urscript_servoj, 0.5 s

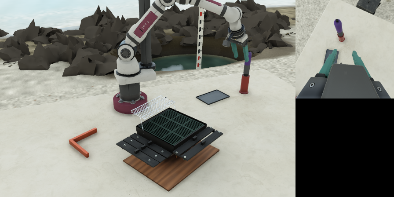R joints -66 33 79 8 64 -74, 136 515 235, -20 39 -90, 93 37 -5, 50. Camera 1349 -300 773, -85 24 -47, 29 96 -3
servoj([-1.1558, 0.5681, 1.3746, 0.1356, 1.1090, -1.2928])
rq_move(97)

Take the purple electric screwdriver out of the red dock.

servoj([-1.2747, 0.7596, 1.1517, 0.1923, 1.1043, -1.4204])
